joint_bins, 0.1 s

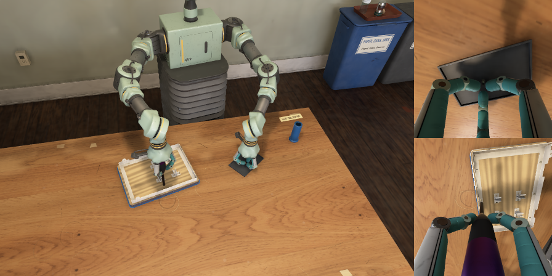R joints 102 29 -113 48 -103 105 14, 641 -323 166, -4 0 -100, -85 52 3, 24, tips 0 -22 145, 16 8 144, -17 8 144. L joints 86 8 -109 53 -106 85 151, 620 71 8, 0 0 -100, -66 75 0, 12, tips 0 14 133, 12 -7 133, -12 -7 132. Torso joints 297. Base. Camera 1419 -430 1165, -64 24 -73, 34 94 2

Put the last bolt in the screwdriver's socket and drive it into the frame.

128 128 128 128 128 128 128 16 128 128 128 128 128 128 128 128 128 127 128 128 127 128 128 127 20 128 128 128 128 128 128 128 128 128 128 128 128 128
